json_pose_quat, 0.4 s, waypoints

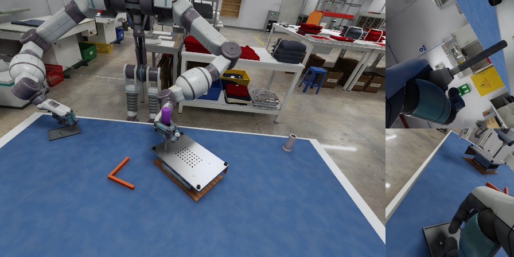R 522 -261 790, -6 6 -100, 13 99 5, 0, tips 24 43 133, 27 73 136, 9 54 92. L 757 369 995, 65 75 -4, -76 65 -7, 0, tips 48 -74 129, 29 -47 85, 7 -47 83. Base. Camera 1327 406 1461, -80 2 -60, -5 99 10
{"right": {"position": [0.522, -0.261, 0.790], "rotation": [0.033, -0.067, -0.997, -0.026], "gripper": 0.000, "thumb": [0.024, 0.043, 0.133], "index": [0.027, 0.073, 0.136], "middle": [0.009, 0.054, 0.092]}, "left": {"position": [0.757, 0.369, 0.995], "rotation": [0.639, -0.321, 0.646, 0.267], "gripper": 0.000, "thumb": [0.048, -0.074, 0.129], "index": [0.029, -0.047, 0.085], "middle": [0.007, -0.047, 0.083]}, "base": [0.000, 0.000, 0.000]}

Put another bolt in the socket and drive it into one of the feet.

{"right": {"position": [0.522, -0.261, 0.763], "rotation": [0.042, -0.058, -0.997, -0.033], "gripper": 0.001, "index": [0.026, 0.074, 0.136]}, "left": {"position": [0.757, 0.369, 0.997], "rotation": [0.637, -0.322, 0.648, 0.265], "thumb": [0.046, -0.078, 0.128], "index": [0.031, -0.056, 0.070], "middle": [0.008, -0.057, 0.072]}}
